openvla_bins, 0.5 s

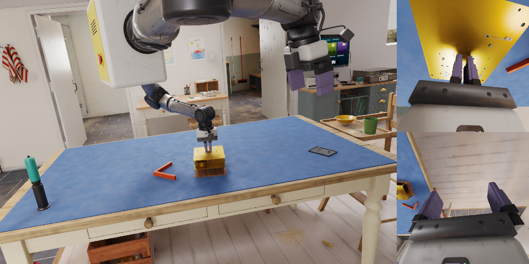R 272 -111 669, 27 91 32, 26 26 -93, 94. L 48 83 1321, 10 95 29, -99 10 3, 7. Base. Camera 570, -10 -95 -29

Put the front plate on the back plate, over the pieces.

128 128 128 128 128 128 255 128 130 130 128 131 117 0 128 128 128
